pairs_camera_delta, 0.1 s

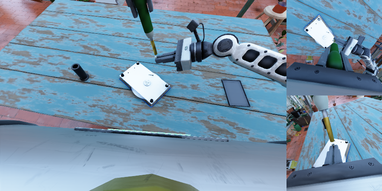R 63 -145 425, -86 1 51, 25 -87 42, 3. L -3 -234 284, 34 50 80, 94 -11 -33, 34. Base. Head 4 64. Camera 1233, 0 -44 -90

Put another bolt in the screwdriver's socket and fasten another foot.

R: position x=+0 y=+0 z=+0 grip=-3 | L: position x=+0 y=+0 z=+1 rotation rx=+0.0 ry=+0.1 rz=+0.0 grip=-34 | base forward=+0 left=+0 turn_left=+0.0
